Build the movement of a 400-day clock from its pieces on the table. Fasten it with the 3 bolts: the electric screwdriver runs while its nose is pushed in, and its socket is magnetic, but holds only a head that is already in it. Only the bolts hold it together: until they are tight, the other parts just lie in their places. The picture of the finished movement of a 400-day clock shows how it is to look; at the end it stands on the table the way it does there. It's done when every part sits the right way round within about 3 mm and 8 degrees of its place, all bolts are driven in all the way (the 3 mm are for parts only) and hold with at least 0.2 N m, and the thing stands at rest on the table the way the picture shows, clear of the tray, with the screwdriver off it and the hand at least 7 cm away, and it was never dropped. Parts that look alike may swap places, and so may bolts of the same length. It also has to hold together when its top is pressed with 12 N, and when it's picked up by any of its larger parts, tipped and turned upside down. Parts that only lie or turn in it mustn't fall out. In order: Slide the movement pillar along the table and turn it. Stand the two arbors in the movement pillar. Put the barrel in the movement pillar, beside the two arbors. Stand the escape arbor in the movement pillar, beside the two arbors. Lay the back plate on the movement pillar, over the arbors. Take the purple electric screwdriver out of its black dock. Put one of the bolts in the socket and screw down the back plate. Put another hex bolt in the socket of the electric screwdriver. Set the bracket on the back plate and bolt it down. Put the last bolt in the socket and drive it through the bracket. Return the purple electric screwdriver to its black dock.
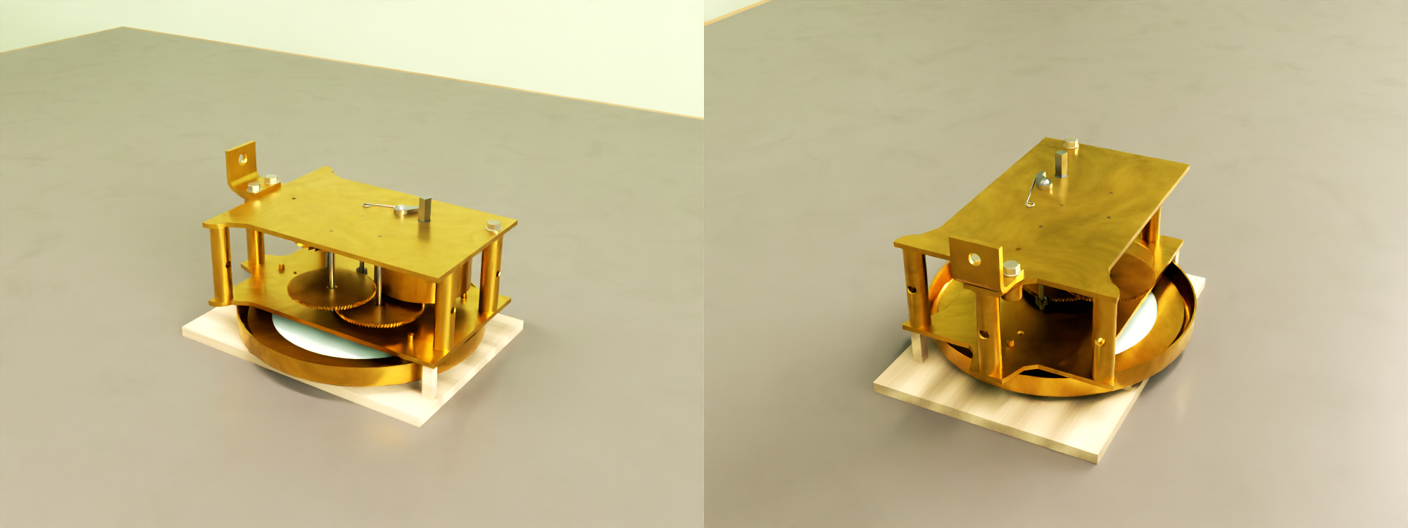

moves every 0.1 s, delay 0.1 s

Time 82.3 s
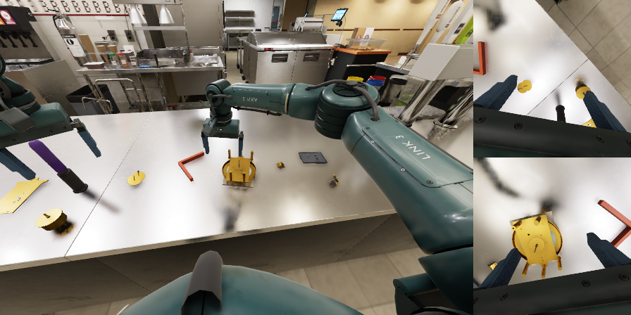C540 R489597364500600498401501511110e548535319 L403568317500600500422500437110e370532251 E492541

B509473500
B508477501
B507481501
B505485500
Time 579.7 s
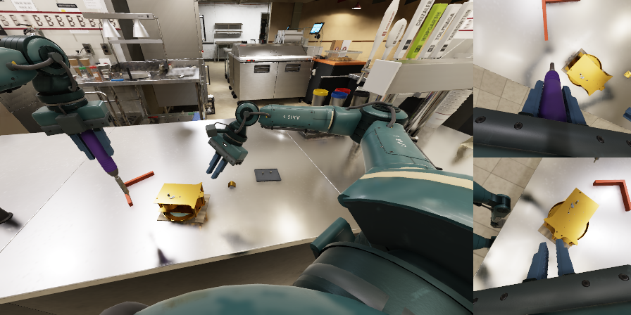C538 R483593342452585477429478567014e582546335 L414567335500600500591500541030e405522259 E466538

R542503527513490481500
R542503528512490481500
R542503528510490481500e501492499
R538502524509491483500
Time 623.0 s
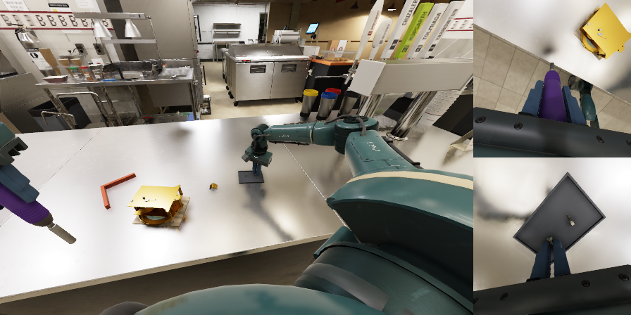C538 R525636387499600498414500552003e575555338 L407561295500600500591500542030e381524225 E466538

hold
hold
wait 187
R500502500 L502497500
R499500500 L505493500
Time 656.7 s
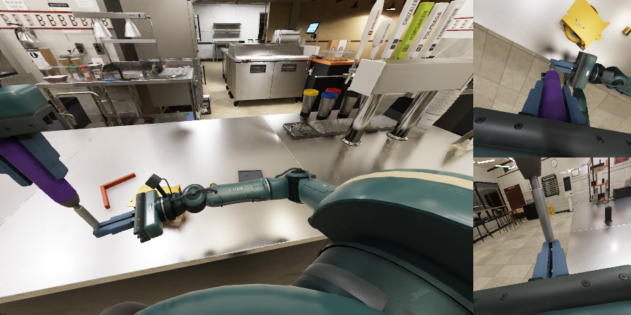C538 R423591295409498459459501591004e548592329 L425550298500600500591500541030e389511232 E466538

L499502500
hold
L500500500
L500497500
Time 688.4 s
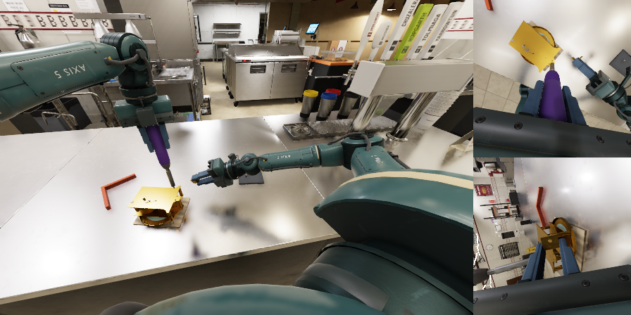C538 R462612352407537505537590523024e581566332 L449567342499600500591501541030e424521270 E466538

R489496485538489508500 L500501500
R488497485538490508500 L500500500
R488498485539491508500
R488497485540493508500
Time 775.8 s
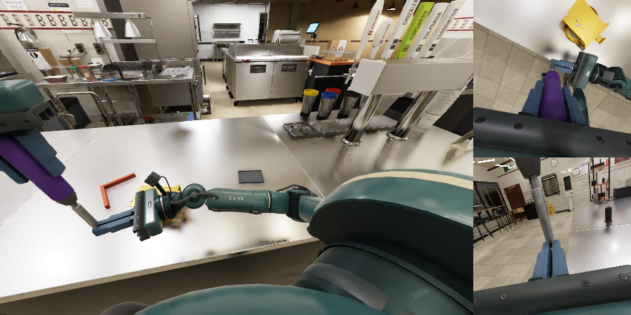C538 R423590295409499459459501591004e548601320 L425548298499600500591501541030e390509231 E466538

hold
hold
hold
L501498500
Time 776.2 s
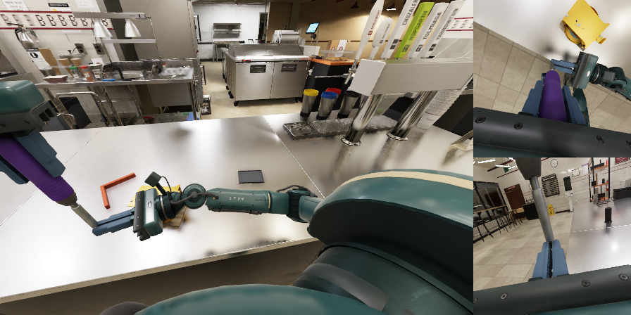C538 R423590295409499459459501591004e548602320 L425548298499600500591501541030e390509231 E466538

L500496500
R500499499 L498494499
L497495498
hold
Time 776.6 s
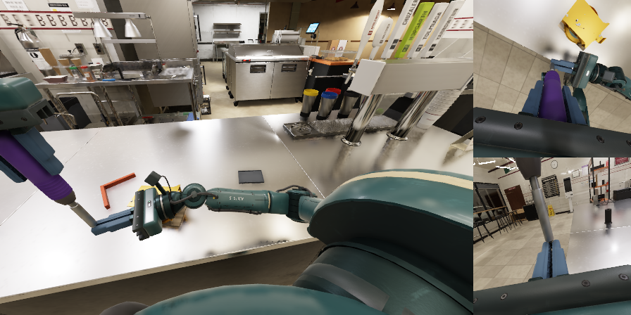C538 R423589295409498459459501591004e548602320 L425547297499600500591501541030e390509231 E466538

L500498500
Le501496499
hold
hold
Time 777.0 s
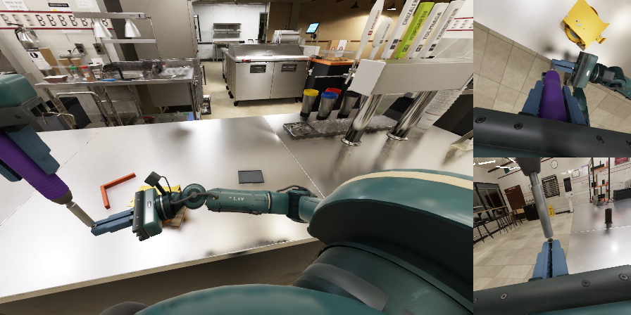C538 R423590295409498459459501591004e548602320 L424547297499600500591500541030e390508231 E466538

hold
hold
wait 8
R500500500500500500490 L500500500
L500501500
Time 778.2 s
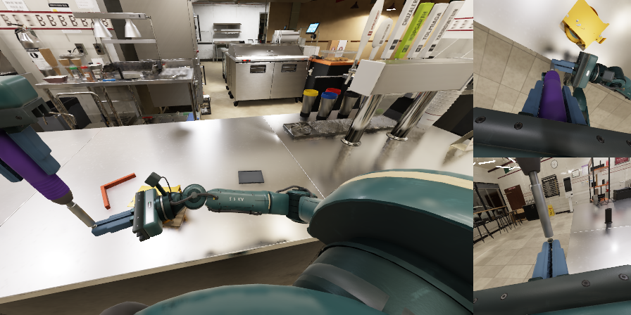C538 R423590295409498459459501591004e548602320 L424547297499600500591501541030e390508231 E466538

L500502500
L500503500
L500504500
L500504500
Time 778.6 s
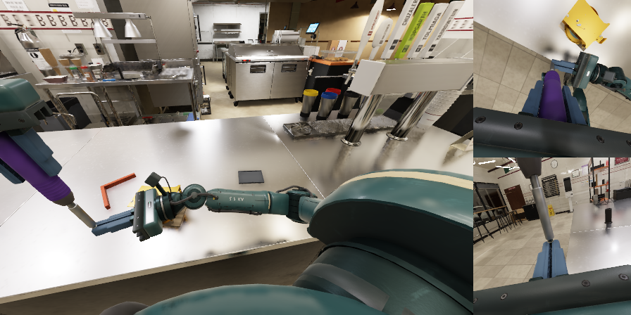C538 R423590295409498459459501591003e548602320 L424548297499600500591501541030e390509231 E466538

L501503500
L501504500
L500504500
L500505500
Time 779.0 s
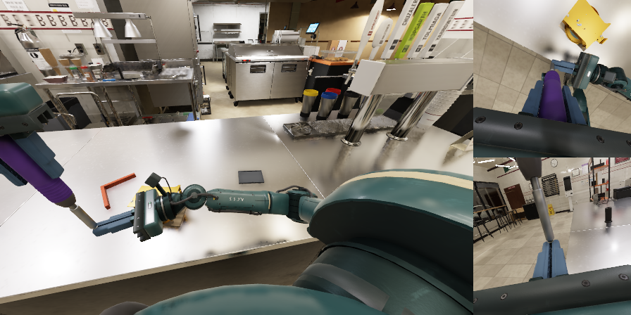C538 R423591295409499459459501591003e548602320 L424549297499600500591501541030e390509231 E466538

L500505500
hold
hold
hold
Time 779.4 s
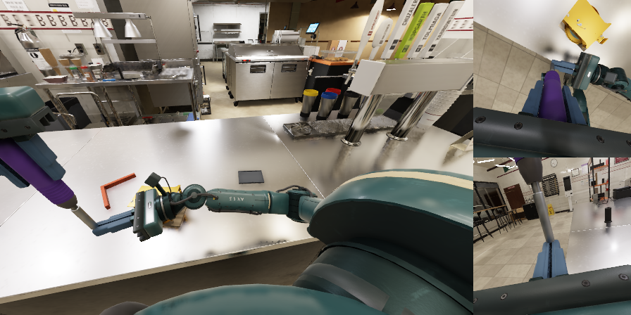C538 R423590295409499459459501591002e548602320 L424550297500600500591500542030e389510231 E466538

L500501500
L500498501
L500497501
hold
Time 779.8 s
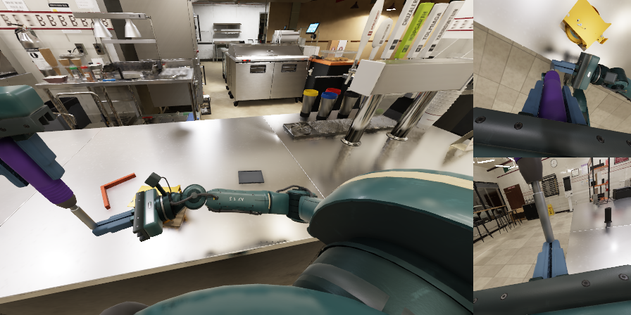C538 R423590295409498459459501591002e548602320 L424550297500600500591500542030e389509231 E466538

hold
hold
hold
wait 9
R500500500500499500514 L501499500
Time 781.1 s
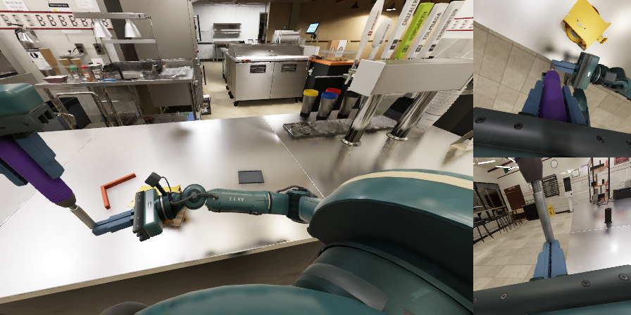C538 R423590295409498459459501591002e548602320 L424549297500600499591501541030e390509231 E466538

R500500500500499500506
hold
hold
L500498500
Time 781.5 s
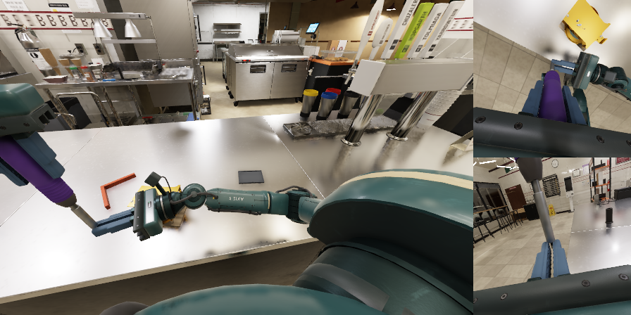C538 R423590295409498458458501591005e547602319 L424549297499600500591501541030e390509231 E466538

hold
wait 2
L500498500
L500496500
L500492500
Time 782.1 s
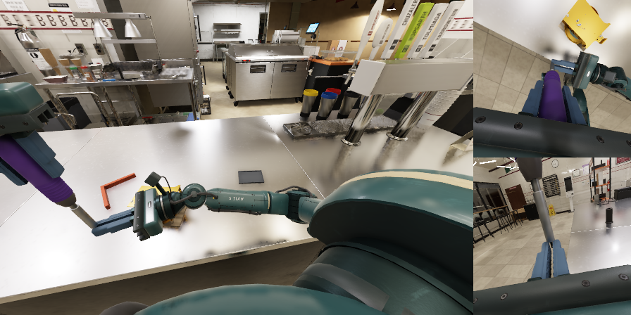C538 R423590295409498458458501591005e547602319 L424549297499600500591501541030e390509231 E466538

L500490500
L500489500
L500489500
L500491500
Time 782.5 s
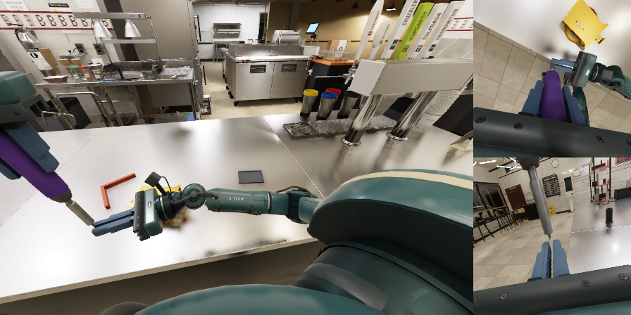C538 R423590295409498458458501591005e547602319 L424545297499600500591501541030e390508231 E466538

hold
hold
hold
hold
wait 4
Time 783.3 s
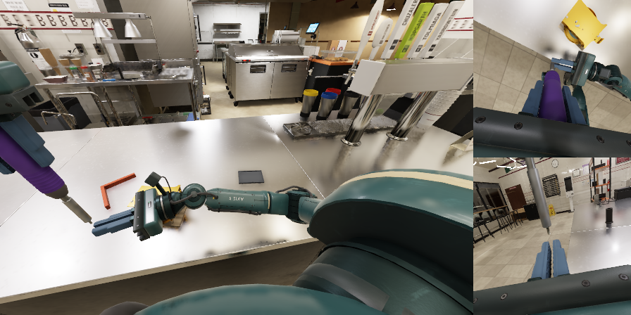C538 R423590295409498458458501591005e547602319 L424543297499600500591501541030e391507231 E466538

hold
hold
hold
hold
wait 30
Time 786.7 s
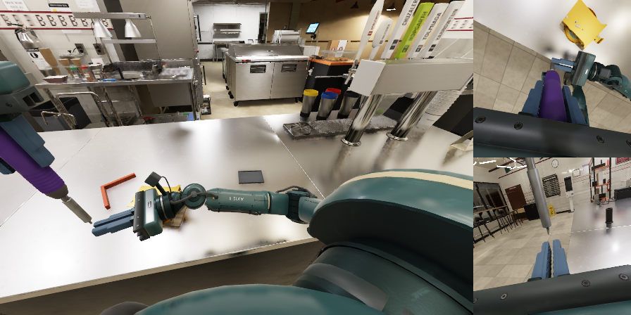C538 R423590295409498458458501591005e547602319 L424543297499600500591501541030e391507231 E466538

hold
hold
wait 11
R501500500500500500509
R503500501
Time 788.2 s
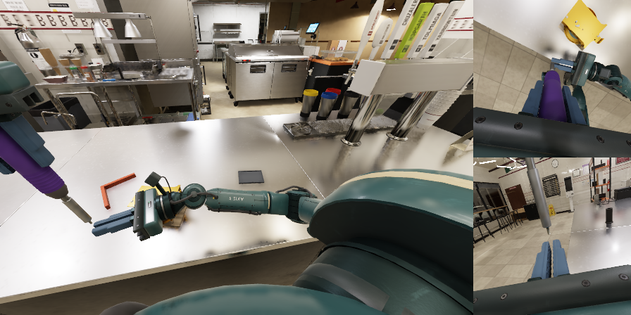C538 R423590295409498458458501591006e547602319 L424543297499600500591501541030e391507231 E466538

R507499502
R512498504
R516497506 L501499500
R518493508501500499500 L502500502
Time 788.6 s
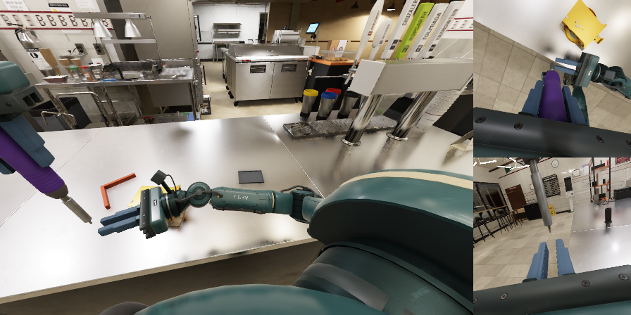C538 R426589296409498458458501591014e550602320 L424543297499600500591500541030e391507231 E466538

R519491511502500496500 L504502506
R522493515505500492500 L508507513
R526497518507500488500 L514512521
R531501524509499485500 L519516530
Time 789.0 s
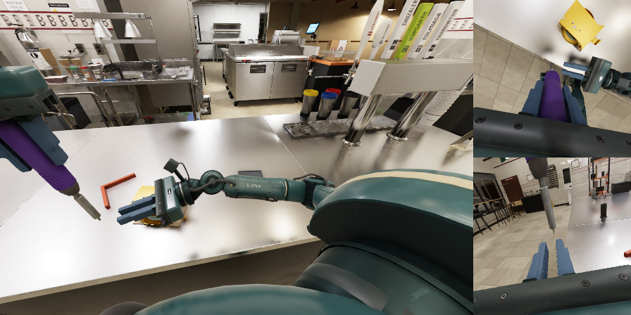C538 R436587302409508459459499591014e559595325 L427546302499600500591501541030e392507234 E466538

R536505528510499483500 L522519535
R537506530510499482500 L522520537
R537506530511499481500 L522520536
R538505530511499481500 L522521536
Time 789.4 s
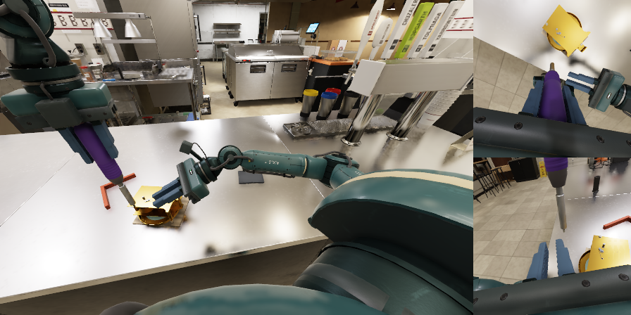C538 R451589314416537461457497590014e571579331 L436554317499600499591501541030e400510248 E466538

R538505530511499481500 L522521535
R538506531510498481500 L521519533
R538506531510498481500e510476503 L518518530
R539505530510498481500 L514517523e522509517
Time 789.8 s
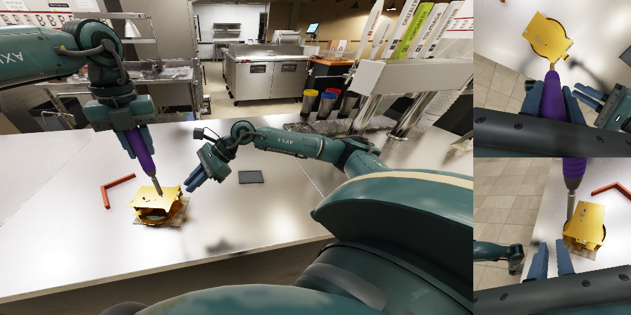C538 R468591328431565468454495589014e579568333 L445563332499600500591501541030e412515261 E466538

R540503530511498481500 L509515514
R541503529511498480500 L504512507
R540504529510498480500 L501509503
R540505530509498480500 L500505501
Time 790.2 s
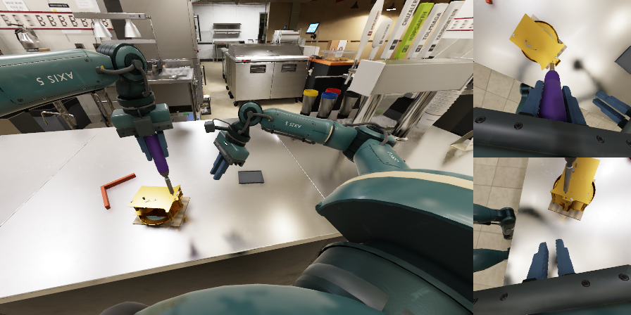C538 R486593341454586479450495587014e582559333 L449570337499600500591501541030e419519267 E466538

R541505531509497480500
R542504531510497480500 L500500499
R540503530509498481500
R534502526508498484500
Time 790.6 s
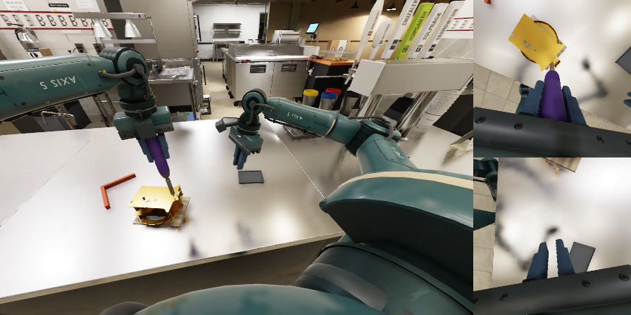C538 R504594354482598490446498584014e583555334 L449571337499600500591501541030e419520267 E466538

R526502521506498487500
R516501513504498492500
R508500506502499496500
R503500502501500498500
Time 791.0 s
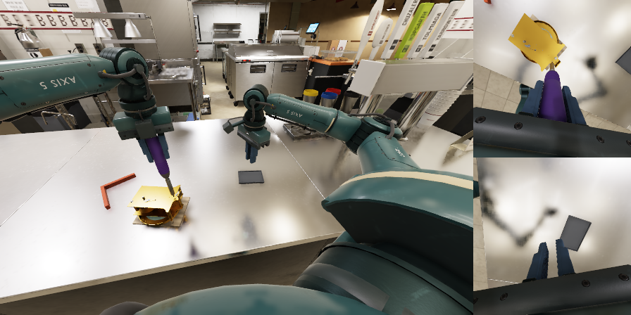C538 R514595362498600498444501583014e583554334 L449571337499600500591501541030e419520267 E466538

hold
hold
hold
hold
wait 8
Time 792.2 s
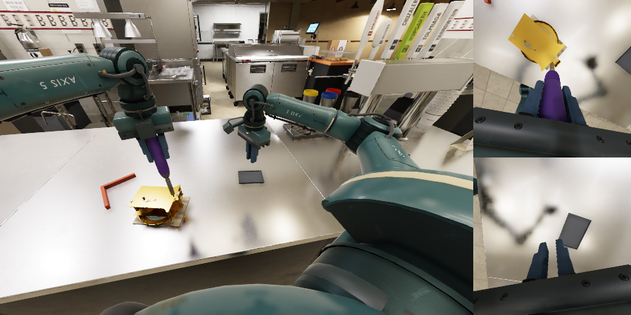C538 R515595362499600498444501583014e583554334 L449571337499600500591501541030e419520267 E466538

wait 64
L500500500
L500502500
L500505500
L500506501
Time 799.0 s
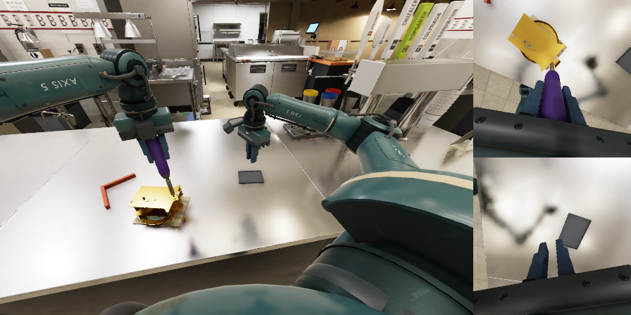C538 R515595362499600498444501583014e583554334 L449572337499600500591501541030e418520267 E466538

L500505501
L500503501
hold
L500500500
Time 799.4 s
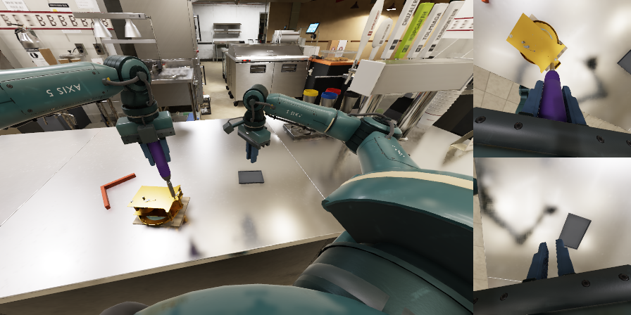C538 R515595362499600498444501583014e583554334 L449574338499600500591501541030e418522267 E466538

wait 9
L501498500
hold
hold
hold
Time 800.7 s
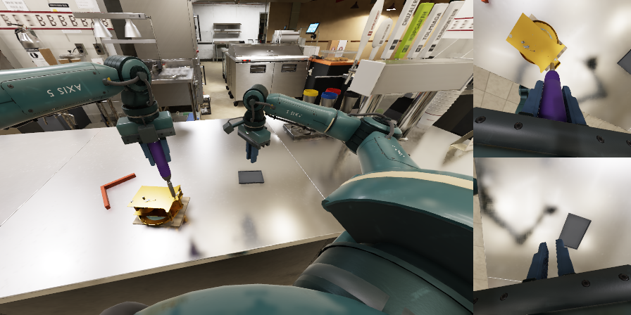C538 R515595362499600498444501583014e583554334 L449574338499600500591501541030e418522268 E466538

hold
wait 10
L499499499
hold
L500499500
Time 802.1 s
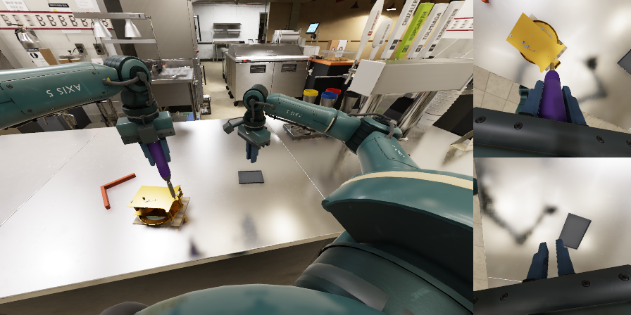C538 R515595362499600498444501583014e583554334 L449574338499600500591501541030e418522267 E466538

hold
hold
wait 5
L500501500
L500504500
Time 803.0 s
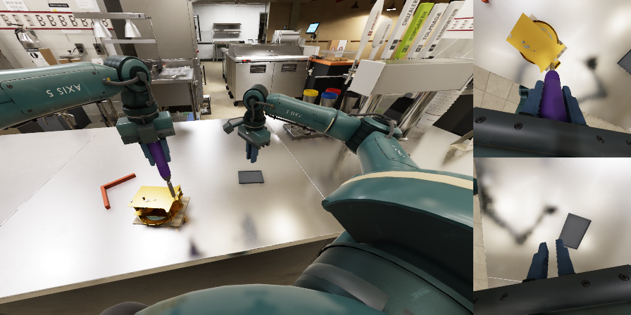C538 R515595362499600498444501583014e583554334 L449574338499600500591501541030e418522267 E466538

L499506500
L499506500
hold
hold
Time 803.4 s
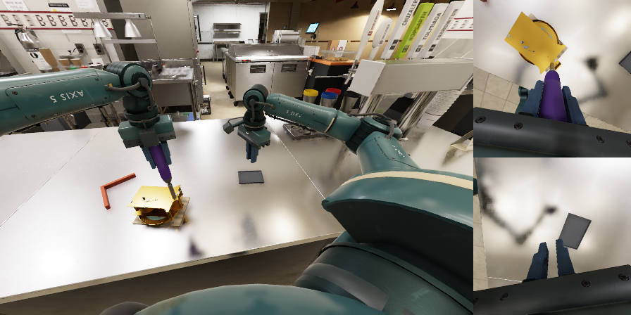C538 R515595363499600498444501583014e583554334 L449577338500600500591500541030e418523268 E466538

hold
hold
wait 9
L500502500
L500503500
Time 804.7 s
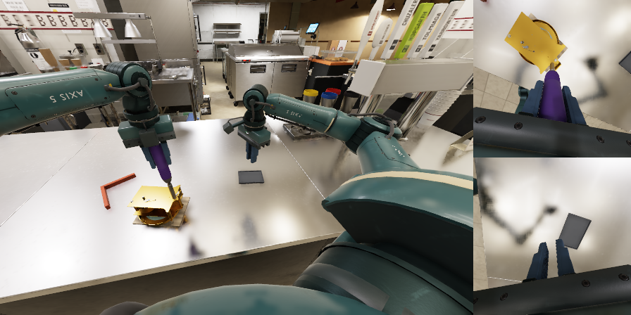C538 R515595363499600498444501583014e583554334 L449577338500600500591500541030e418523268 E466538

L500505501
hold
L500504500
L500504500
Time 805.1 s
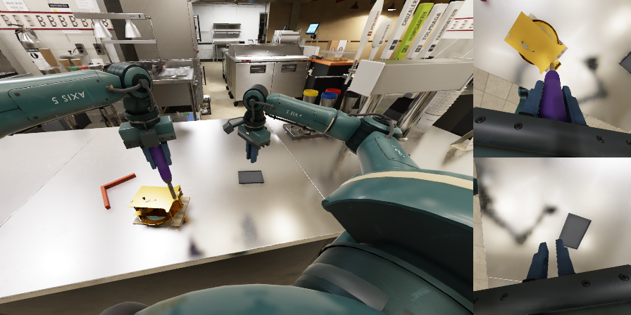C538 R515595363499600498444501583014e583554334 L449577338500600500591500541030e418523268 E466538

hold
L499505501
hold
hold
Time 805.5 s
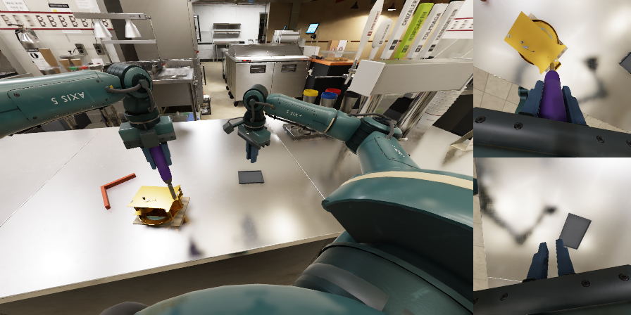C538 R515595363499600498444501583014e583554334 L449578338500600500591500541030e418523268 E466538

L500504500
L500505500
hold
hold
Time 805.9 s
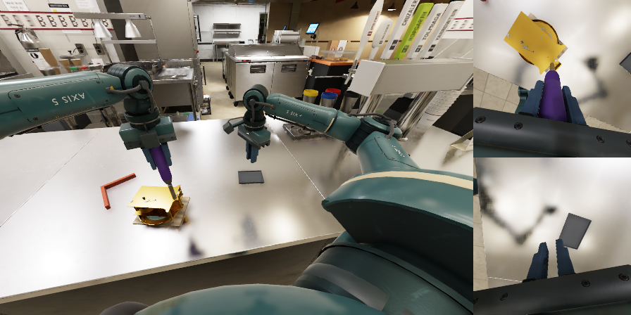C538 R515595363499600498444501583014e583554334 L449578338500600500591500541030e417523268 E466538

hold
L500505501
hold
hold
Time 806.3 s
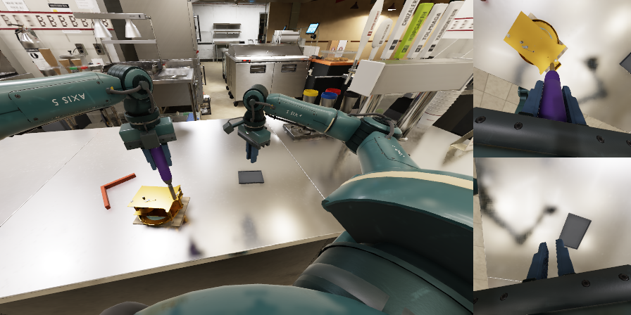C538 R515595363499600498444501583014e583554334 L449578338500600500591500542030e417524268 E466538

L499505500
hold
hold
L500505501
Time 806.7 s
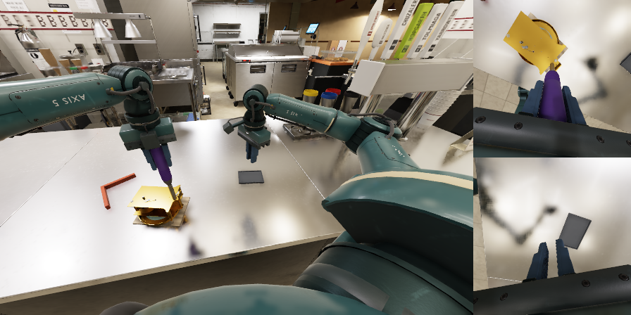C538 R515595363499600498444501583014e583554334 L448578338500600500591500541030e417524268 E466538

hold
hold
hold
L500505500
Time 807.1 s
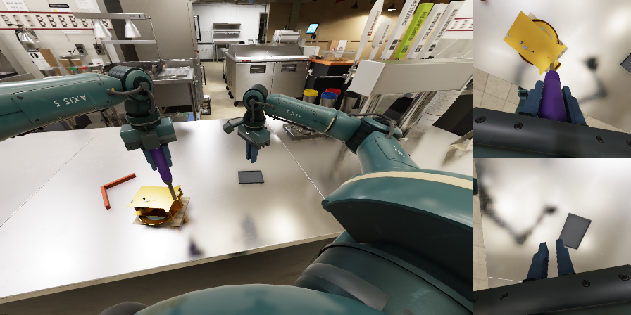C538 R515595363499600498444501583014e583554334 L449579338500600500591500541030e417524268 E466538

hold
hold
L500505501
hold
